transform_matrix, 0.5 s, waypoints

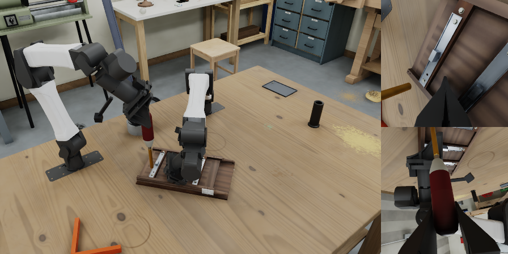R 300 -109 243, 33 63 -71, -89 46 0, 35. L 308 -65 32, -44 -40 -80, 40 71 -58, 0. Camera 1027 -464 782, -67 47 -58, 59 81 -2
right matrix: -0.325 -0.888 0.325 0.300 -0.626 0.460 0.630 -0.109 -0.709 0.001 -0.706 0.243; gripper: 0.035
left matrix: -0.803 0.405 -0.438 0.308 0.578 0.710 -0.402 -0.065 0.148 -0.576 -0.804 0.032; gripper: 0.000

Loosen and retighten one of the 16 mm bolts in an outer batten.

right matrix: -0.325 -0.888 0.325 0.300 -0.627 0.459 0.630 -0.109 -0.708 0.001 -0.706 0.243; gripper: 0.030
left matrix: -0.803 0.405 -0.437 0.308 0.578 0.710 -0.403 -0.065 0.147 -0.576 -0.804 0.031
